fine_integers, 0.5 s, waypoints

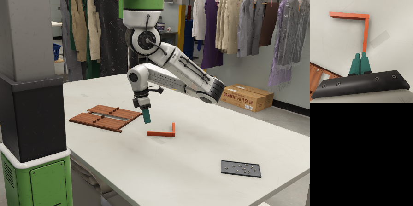R 502 179 75, 19 -10 -98, -46 -89 1, 6. Base. Camera -409 -952 644, 61 72 -32, 77 -64 3
50238,17899,7508,29811,-7213,3188,607,0,0,0

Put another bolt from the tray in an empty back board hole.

47983,29890,5994,31095,-576,4030,6,19,0,0
